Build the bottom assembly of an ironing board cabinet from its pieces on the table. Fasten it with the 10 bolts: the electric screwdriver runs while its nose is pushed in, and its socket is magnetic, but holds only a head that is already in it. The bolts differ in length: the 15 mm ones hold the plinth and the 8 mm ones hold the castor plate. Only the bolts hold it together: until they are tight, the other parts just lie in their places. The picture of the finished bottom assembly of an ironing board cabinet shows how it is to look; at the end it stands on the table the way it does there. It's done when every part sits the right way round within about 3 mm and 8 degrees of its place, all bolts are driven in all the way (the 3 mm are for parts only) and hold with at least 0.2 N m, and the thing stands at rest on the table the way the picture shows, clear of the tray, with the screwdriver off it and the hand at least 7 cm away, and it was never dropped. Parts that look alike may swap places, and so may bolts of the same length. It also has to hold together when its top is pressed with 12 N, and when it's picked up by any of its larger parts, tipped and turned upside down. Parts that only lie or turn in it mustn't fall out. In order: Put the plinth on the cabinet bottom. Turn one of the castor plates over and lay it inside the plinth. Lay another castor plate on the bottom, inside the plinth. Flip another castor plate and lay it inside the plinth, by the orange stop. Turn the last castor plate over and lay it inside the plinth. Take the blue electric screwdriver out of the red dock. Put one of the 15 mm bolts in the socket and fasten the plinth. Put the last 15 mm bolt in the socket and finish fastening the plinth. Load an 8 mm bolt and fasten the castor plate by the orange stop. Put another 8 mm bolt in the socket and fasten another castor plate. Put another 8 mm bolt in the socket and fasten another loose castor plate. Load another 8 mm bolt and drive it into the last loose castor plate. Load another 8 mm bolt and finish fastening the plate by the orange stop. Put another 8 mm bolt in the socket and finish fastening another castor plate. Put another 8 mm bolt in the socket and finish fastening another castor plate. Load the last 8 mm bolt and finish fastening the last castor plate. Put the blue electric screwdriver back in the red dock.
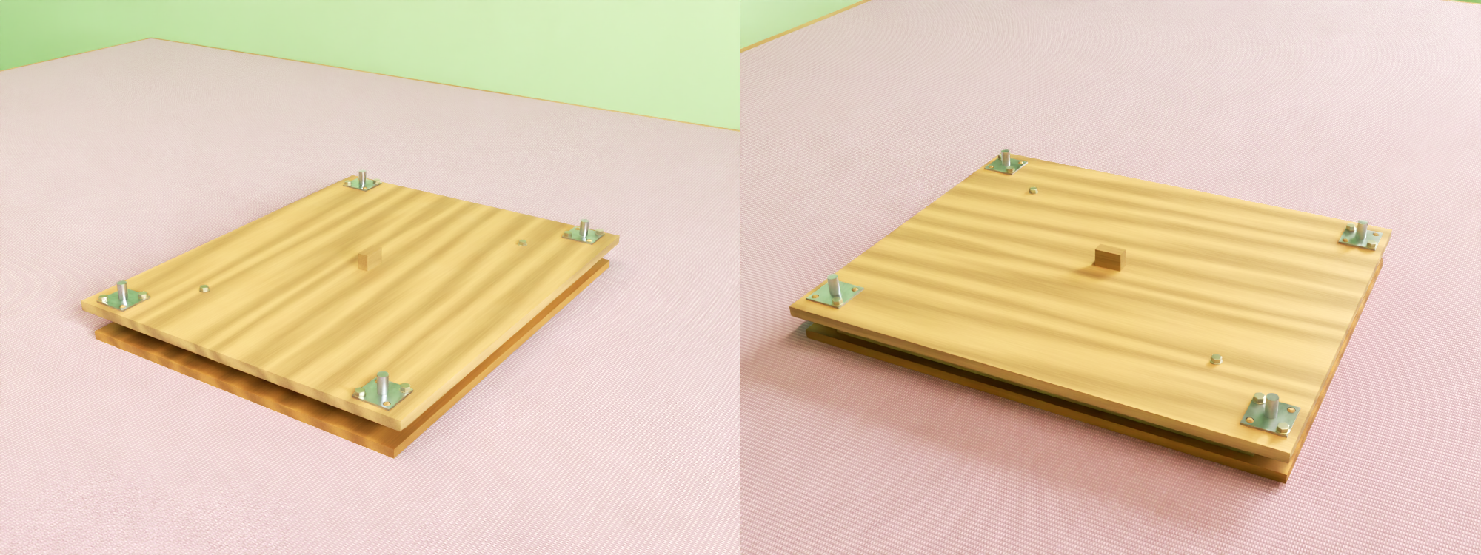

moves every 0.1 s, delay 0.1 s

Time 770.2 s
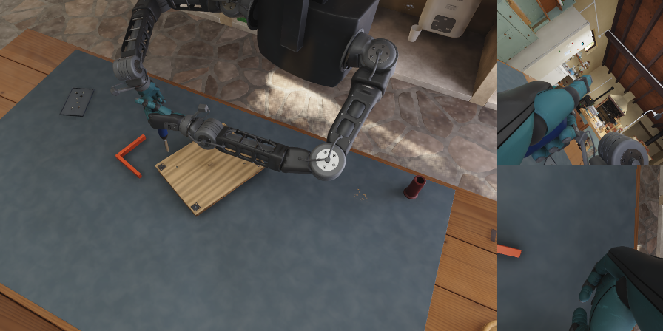C557 R417766479549576458476558578003t517534607i519560608m506544574r490540566e416704568 L419721453448496585585506552000t565404579i522463573m505463574r489465572e551726400

R474495524507481523500 L475520485500490498500
R475494523509482523500 L487517492
R476494523511482523500 L495514497500497499500
R477494521512483522500 L498508499
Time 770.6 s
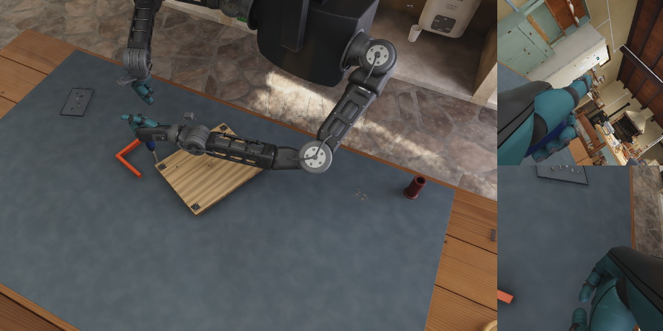C557 R405764490530593477439537570003t517534607i519560608m506544574r490540566e417696572 L408728447438496578578504563000t565404579i522463573m505463574r489465572e545734409

R480495520512485520500
R485496516510489516500
R490497511507493511500
R494498506504497506500
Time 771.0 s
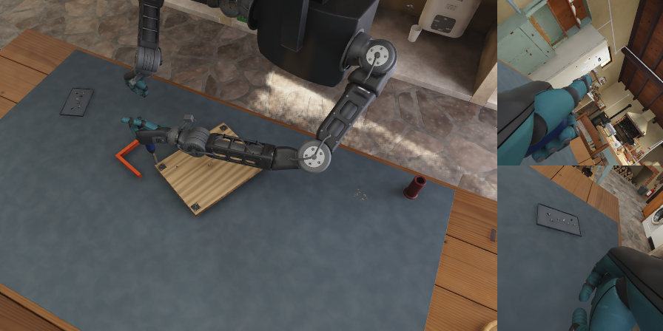C557 R396762499505600497419506558003t517534607i519560608m506544574r490540566e418693575 L408730446437496577577504563000t565404579i522463573m505463574r489465572e545735411

hold
hold
hold
hold
